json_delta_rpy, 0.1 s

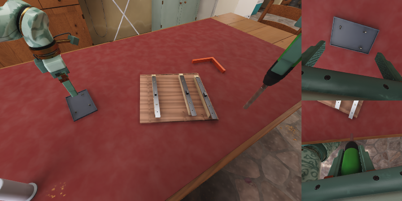R 399 -302 1056, 0 1 -100, 50 -87 -1, 30. L 613 243 875, 0 0 -100, -87 -49 0, 110. Base. Head -8 50. Camera 218 -12 1205, 64 -8 -77, -13 -99 0

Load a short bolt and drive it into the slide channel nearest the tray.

{"right": {"grip": 0.18}, "base": {"forward": -0.5, "left": -0.6, "turn_left": -0.9}}
